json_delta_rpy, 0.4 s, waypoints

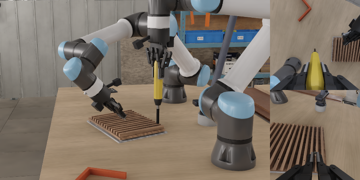R 416 126 104, -64 -24 -73, -41 91 6, 6. L 301 301 303, 0 -1 -100, 37 -93 1, 29. Camera 569 1569 539, -14 -96 -23, -99 15 0

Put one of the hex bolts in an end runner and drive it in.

{"right": {"position": {"x": 0.2, "y": 34.7, "z": -22.9}, "rotation": {"roll": -3.9, "pitch": 1.0, "yaw": -1.9}}, "left": {"position": {"x": 0.0, "y": 0.2, "z": 0.9}, "rotation": {"roll": -0.1, "pitch": 0.0, "yaw": 0.0}, "grip": 0.23}}
